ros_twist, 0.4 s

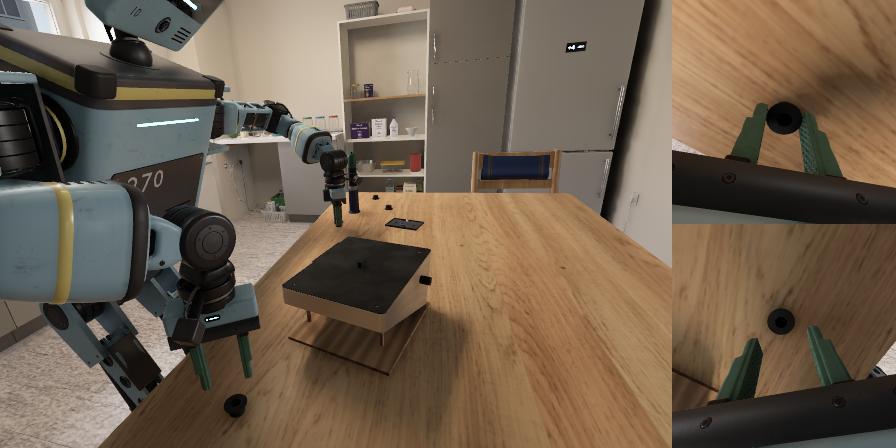R 394 -273 71, 0 0 -100, -82 -57 0, 46. L 351 479 32, 0 0 -100, 43 -91 1, 33. Base. Camera 668 -590 419, -27 90 -34, 96 27 -7

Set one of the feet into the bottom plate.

right_twist: {linear: {x: 0.000, y: 0.000, z: 0.000}, angular: {x: 0.00, y: 0.00, z: 0.00}}
right_gripper: {position: 0.046}
left_twist: {linear: {x: 0.057, y: -0.140, z: 0.104}, angular: {x: 0.00, y: 0.00, z: 0.00}}
left_gripper: {position: 0.029}
cmd_vel: {linear: {x: 0.000, y: 0.000}, angular: {z: 0.000}}
